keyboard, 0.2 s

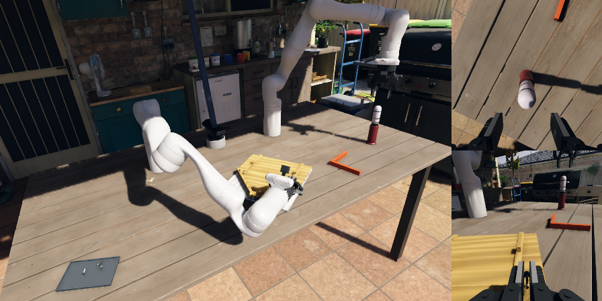R 204 579 838, 50 17 85, 85 4 -52, 6. L 691 385 1219, 0 100 1, -85 0 53, 56. Camera 641, -3 46 89, 100 7 0

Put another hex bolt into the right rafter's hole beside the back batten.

R> a1 f2 x3
